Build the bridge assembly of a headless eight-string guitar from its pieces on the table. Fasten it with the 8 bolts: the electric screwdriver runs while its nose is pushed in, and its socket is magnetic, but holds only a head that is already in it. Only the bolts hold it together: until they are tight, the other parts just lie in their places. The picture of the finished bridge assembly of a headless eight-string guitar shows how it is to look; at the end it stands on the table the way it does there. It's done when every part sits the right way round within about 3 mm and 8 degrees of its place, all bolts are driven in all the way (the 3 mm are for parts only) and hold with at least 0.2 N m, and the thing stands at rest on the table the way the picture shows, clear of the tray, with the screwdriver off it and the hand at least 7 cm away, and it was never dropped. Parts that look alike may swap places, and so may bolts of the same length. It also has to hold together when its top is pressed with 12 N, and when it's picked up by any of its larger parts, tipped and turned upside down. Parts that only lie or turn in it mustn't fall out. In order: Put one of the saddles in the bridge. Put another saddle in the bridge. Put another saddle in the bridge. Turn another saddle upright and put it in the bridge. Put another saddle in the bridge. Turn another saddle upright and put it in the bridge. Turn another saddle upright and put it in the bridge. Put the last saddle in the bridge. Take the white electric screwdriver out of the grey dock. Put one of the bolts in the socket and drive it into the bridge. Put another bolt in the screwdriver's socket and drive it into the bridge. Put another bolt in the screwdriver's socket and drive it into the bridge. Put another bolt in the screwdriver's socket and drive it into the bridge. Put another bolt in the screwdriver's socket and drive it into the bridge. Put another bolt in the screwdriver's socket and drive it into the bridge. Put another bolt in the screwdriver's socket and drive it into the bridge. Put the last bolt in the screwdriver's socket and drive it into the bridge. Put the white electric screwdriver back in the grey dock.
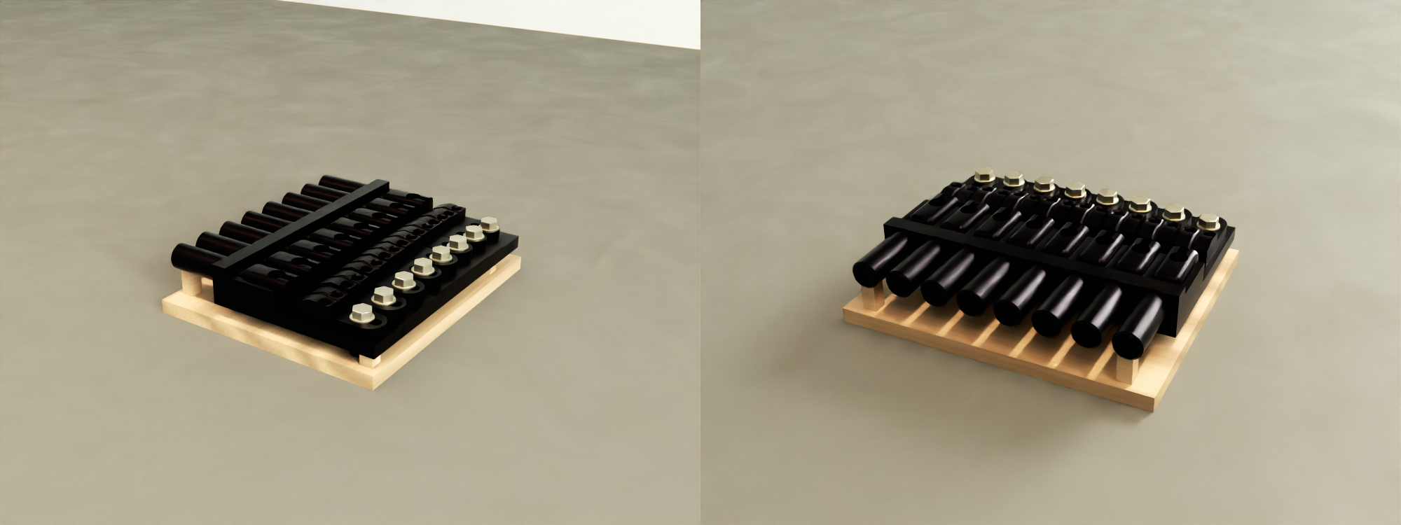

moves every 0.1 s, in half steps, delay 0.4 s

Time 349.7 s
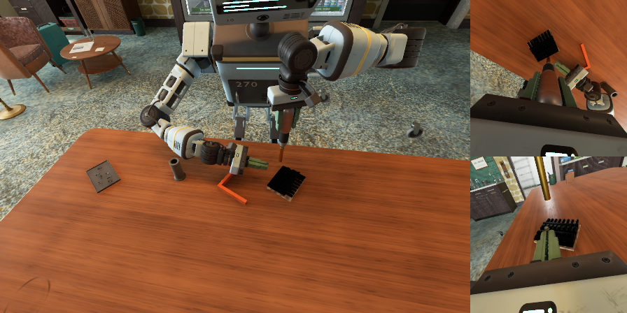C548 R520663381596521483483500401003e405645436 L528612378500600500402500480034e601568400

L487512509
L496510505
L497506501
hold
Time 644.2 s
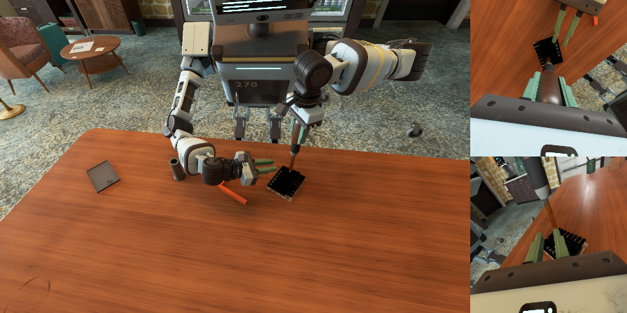C548 R523649373593525527524513404021e429646422 L539620374500600500465500594034e612576400

R445428504554526535500 L499526511
R436434504552530534500 L498520504
R427438505551532533500 L499514502e500500500
R421450506551532533500 L500508500
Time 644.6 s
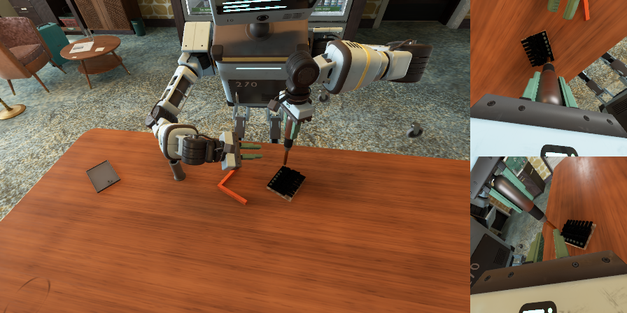C548 R509630374589538526501554416021e415629419 L536627386499600500465500594034e612579400

R417456506548534534500 L501504498
R412468506548538534500 L501504498
R408476507546538533500 L500500500
R404486509544540533500e459452534
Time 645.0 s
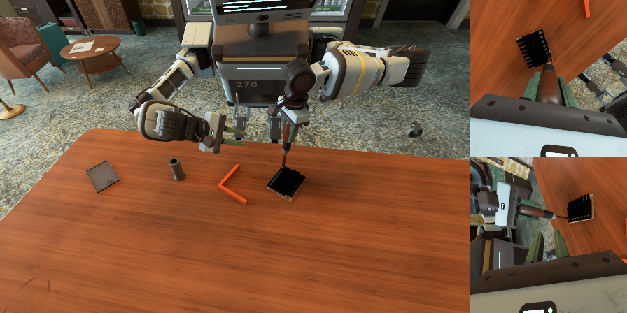C548 R495616374583551524468577445021e406614420 L536631386499600500465500594034e612580400

R402492510542542532500
R403500508541544531500
R402504506541546531500
R402504506538546532500
